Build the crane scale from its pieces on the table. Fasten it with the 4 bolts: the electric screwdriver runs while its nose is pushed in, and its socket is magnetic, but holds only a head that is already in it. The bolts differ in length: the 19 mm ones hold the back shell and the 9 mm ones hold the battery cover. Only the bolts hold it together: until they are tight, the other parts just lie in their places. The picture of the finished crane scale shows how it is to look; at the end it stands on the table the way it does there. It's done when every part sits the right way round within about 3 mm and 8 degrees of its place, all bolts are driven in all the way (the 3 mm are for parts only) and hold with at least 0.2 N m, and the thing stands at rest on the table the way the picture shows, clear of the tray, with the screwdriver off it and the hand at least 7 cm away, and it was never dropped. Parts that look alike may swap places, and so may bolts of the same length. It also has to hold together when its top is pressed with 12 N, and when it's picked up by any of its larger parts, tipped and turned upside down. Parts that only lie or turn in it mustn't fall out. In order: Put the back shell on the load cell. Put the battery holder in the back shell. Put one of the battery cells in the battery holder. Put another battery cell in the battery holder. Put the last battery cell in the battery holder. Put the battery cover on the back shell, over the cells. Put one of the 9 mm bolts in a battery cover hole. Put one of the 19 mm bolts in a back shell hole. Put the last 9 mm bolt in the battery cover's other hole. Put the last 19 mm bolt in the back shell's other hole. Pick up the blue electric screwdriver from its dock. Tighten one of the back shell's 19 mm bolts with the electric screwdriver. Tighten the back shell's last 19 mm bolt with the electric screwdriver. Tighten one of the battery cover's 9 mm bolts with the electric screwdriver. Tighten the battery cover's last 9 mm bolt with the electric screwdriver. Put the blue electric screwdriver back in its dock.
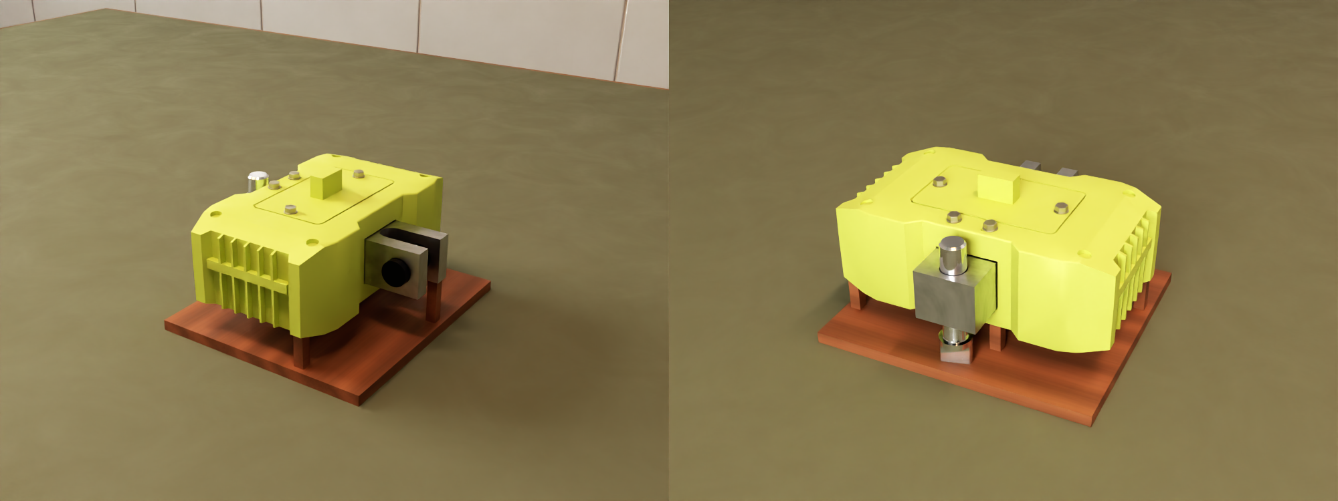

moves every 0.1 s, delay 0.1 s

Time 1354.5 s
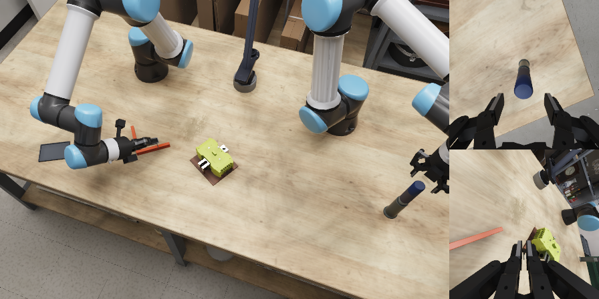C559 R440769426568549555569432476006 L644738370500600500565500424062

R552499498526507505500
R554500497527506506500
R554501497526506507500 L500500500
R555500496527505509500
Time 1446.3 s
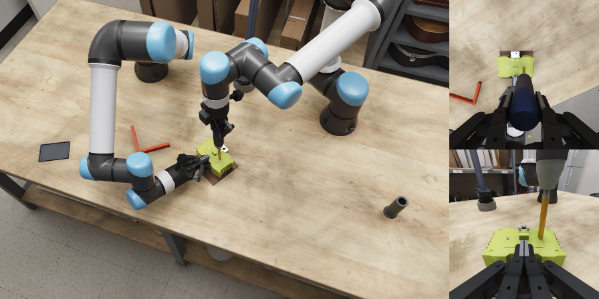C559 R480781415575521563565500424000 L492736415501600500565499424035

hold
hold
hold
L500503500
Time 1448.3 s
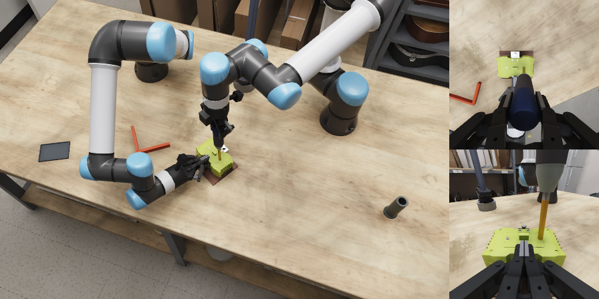C559 R480781415575521563565500424000 L492737415501600499565499424035

hold
hold
hold
hold
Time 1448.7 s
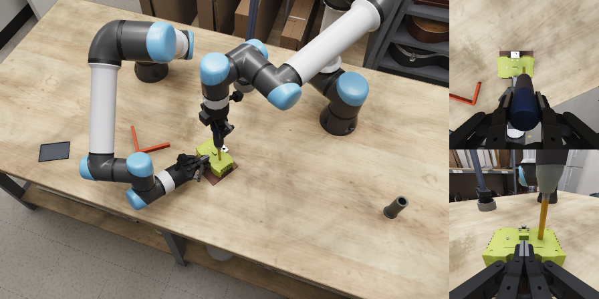C559 R480781415575521563565500424000 L492737415501600500565499424035

hold
hold
hold
hold
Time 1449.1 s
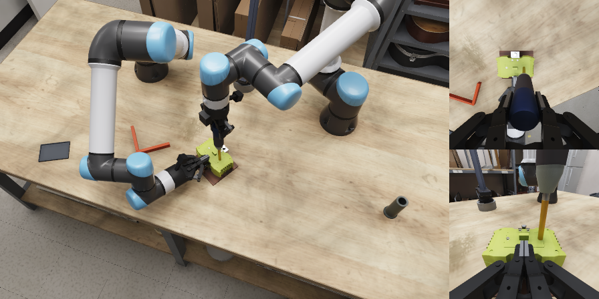C559 R480781415575521563565500424000 L492737415501600500565499424035

hold
hold
hold
hold
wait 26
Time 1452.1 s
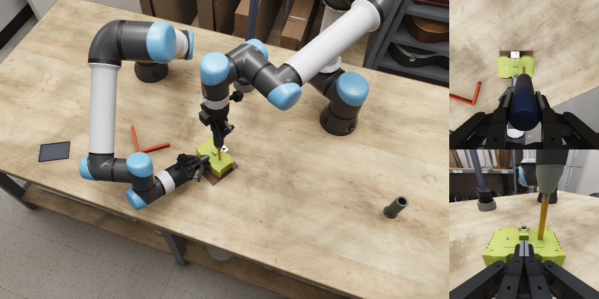C559 R480781415575521563565500424000 L492737415501600500565499424035

hold
hold
hold
hold
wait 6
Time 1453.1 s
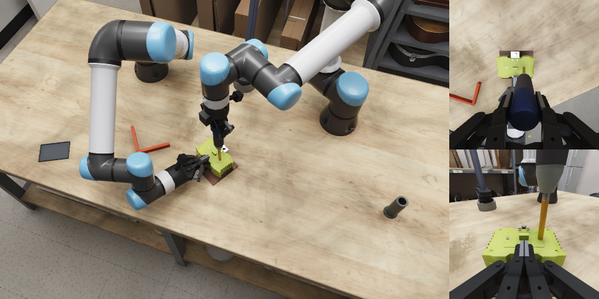C559 R480781415575521563565500424000 L492737415501600500565499424035

hold
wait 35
R500504500499500501503 L500502501
L500497501
L500490501
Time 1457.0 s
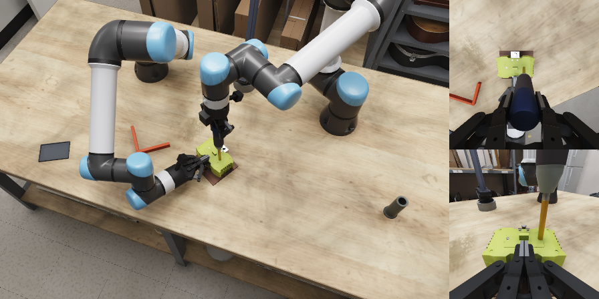C559 R480781415575522563564500424009 L492737415501600499565499424035

L500480500
L503470499
L513474496
R500502501 L525481492
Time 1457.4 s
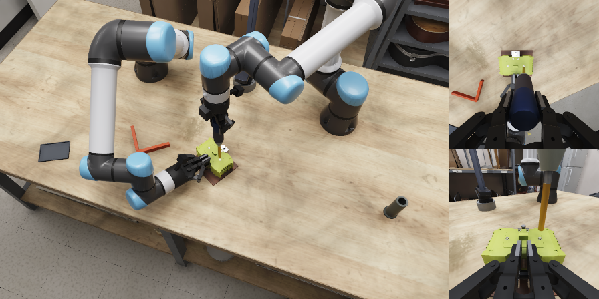C559 R480781415575522563564500424008 L493728415500600499565499424035

R500497501 L539486489
R499489501499499502522 L549489487
R496478502495500505500 L551491486
R491473504492500509500 L550491485
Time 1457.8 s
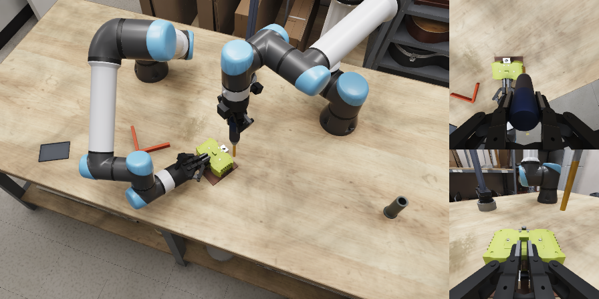C559 R480778415574524563565500424022 L511723410499600500565500424035

R480477511489500513500 L551491484
R469485519487500515500 L552490484
R462487522486500517500 L552490484
R458486523485500518500 L552490484
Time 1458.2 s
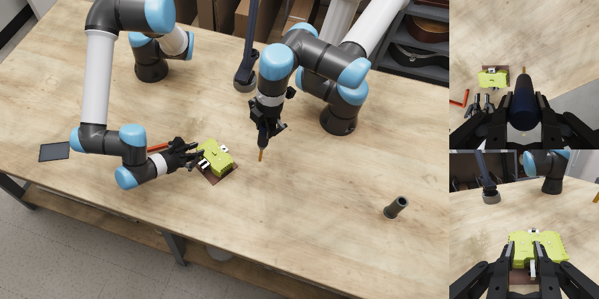C559 R470769421567547557564500424030 L533719403499600500565500424035

R457486524484499518500 L552493485500500499500
R456487525484499519500 L552494484
R455489524484499520500 L551495485
R455491523484499519500 L551495485
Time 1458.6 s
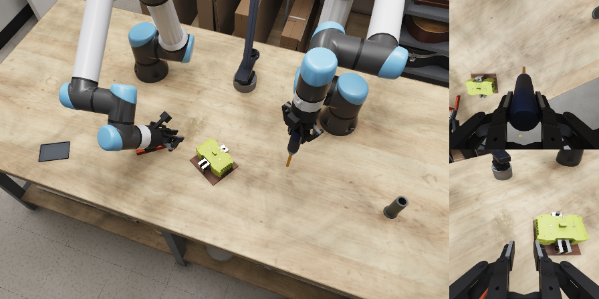C559 R451763432551575542564499424030 L556717396499600500565501424035

R455492523484499519500 L552496485
R455492524485500519500 L553496484
R455492525485500519500 L554497484
R456493525485499519500 L552498485
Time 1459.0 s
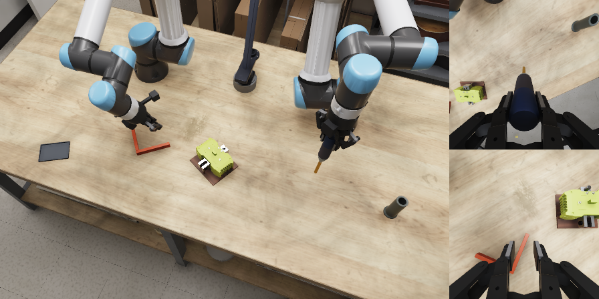C559 R431760442529593523564499423030 L578716390499600500565500424035

R458494524485499519500 L552498485
R462495521487499517500 L552499485
R473497516491500513500 L551501485
R484499510495500508500 L550502484
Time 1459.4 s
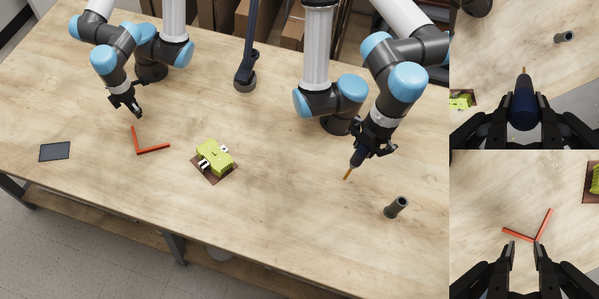C559 R415757452505600503565499424030 L601716384499600500565500424035

R493500505 L551502484
L552502484500500500500
R500500500 L552501485
L552502486
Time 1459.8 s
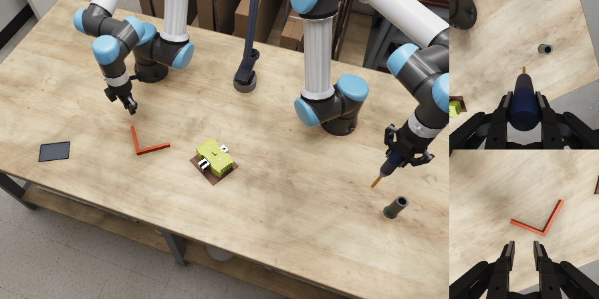C559 R412757454500600500565500424030 L623717377499600500565500424035

L547508487
L540517487
L526526491
L513533495
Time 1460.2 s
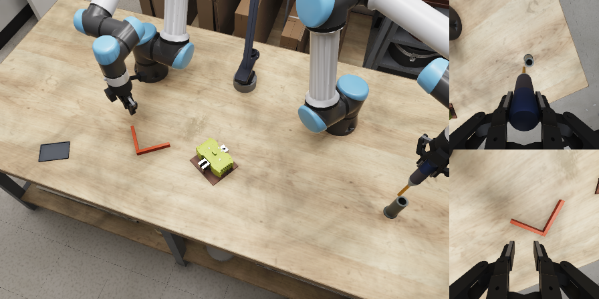C559 R412757454500600500565500424030 L641722371499600500565501424035

L504536499
L500537500
L498538501
L498535501
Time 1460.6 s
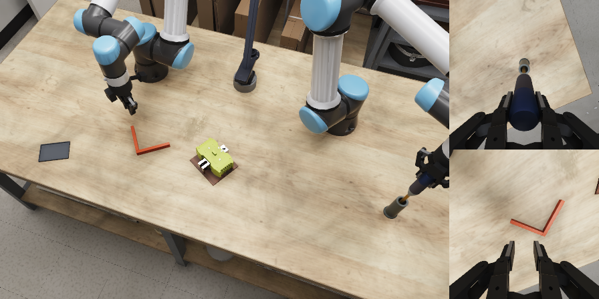C559 R412757453500600500565500424030 L643738371499600500565500424035

L499527500
L500518500
L500507500
hold
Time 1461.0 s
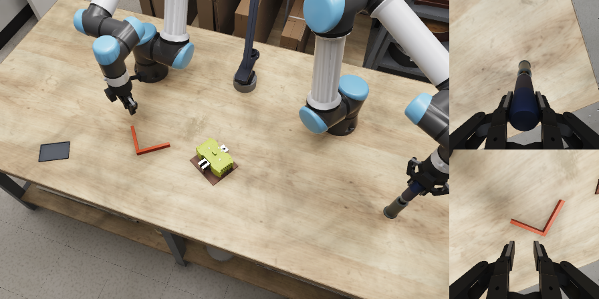C559 R412757454500600500565500424030 L643749371499600500565500424035

L499499500
hold
hold
hold
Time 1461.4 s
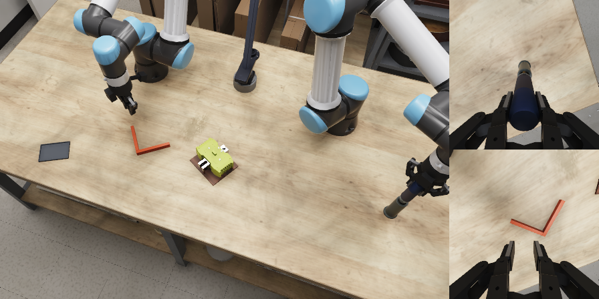C559 R412757454500600500565500424030 L643749371500600500565500424035

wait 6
L500500500
L500502500
L501504499
L501504499
L500504500
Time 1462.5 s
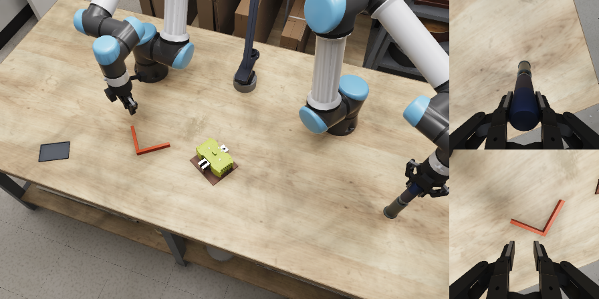C559 R412757454500600500565500424030 L643751371499600500565500424035

L500504500
L500504500
L500502500
hold
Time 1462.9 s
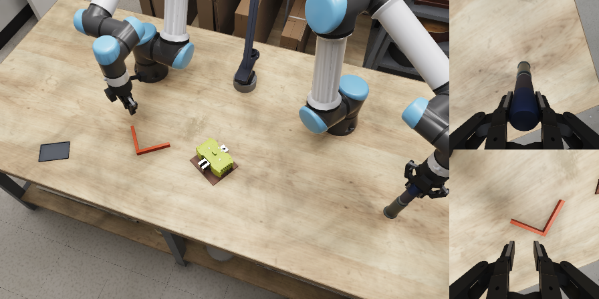C559 R412757454500600500565500424030 L643752371500600500565500424035

L500499500500500500500
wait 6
L500500500500500500523
hold
hold
hold
